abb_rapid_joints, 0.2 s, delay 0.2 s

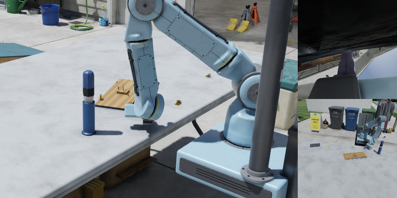R joints -38 48 -6 142 -118 64 -5, 419 40 22, 51 -67 -54, 80 61 0, 0. Torso joints 458. Base. Camera -468 1252 680, 55 -75 -37, -80 -60 4
MoveAbsJ [-38.2,48.5,-6.0,141.7,-117.7,63.8,-4.6], vmax, fine, tool0;
g_MoveTo 0.0;
Set_torso [457.5];
Set_base [0.0,0.0,0.0];

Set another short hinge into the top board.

MoveAbsJ [-28.4,32.9,-4.3,140.7,-106.0,46.3,-20.2], vmax, fine, tool0;
Set_base [0.1,-0.1,0.0];
